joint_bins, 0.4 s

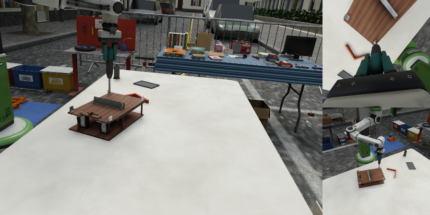R joints 80 81 -100 115 -102 85 90, 674 -134 1016, -1 0 -100, -80 -60 1, 33. Torso joints 540. Base. Camera 1051 -1332 1266, -9 93 -36, 99 13 7

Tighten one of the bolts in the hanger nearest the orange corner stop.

128 129 129 128 129 129 128 0 128 128 128 128
